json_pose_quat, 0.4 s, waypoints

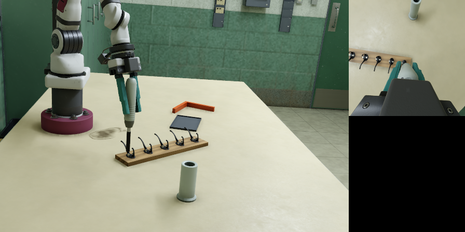R 220 -267 916, 22 -26 -94, -76 -65 1, 30. Camera 238 -1351 1252, 9 95 -31, 99 -7 8
{"arm": {"position": [0.220, -0.267, 0.916], "rotation": [0.075, 0.895, -0.413, 0.155], "gripper": 0.030}}

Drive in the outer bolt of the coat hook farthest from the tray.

{"arm": {"position": [0.221, -0.269, 0.913], "gripper": 0.000}}
